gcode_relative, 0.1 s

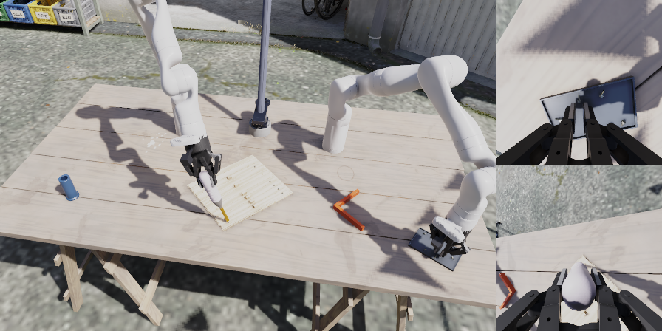R 549 -96 209, 35 28 -89, -6 -95 -32, 35. L 564 662 37, 0 0 -100, -73 -68 1, 11. Camera 1323 159 1017, -72 -12 -68, -16 99 0

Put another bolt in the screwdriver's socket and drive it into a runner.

T1 G91 G1 X-0.1 Y-0.6 Z-1.5 A0.0 B0.0 C0.0 S25.4
T2 G91 G1 X1.1 Y-0.1 Z-3.5
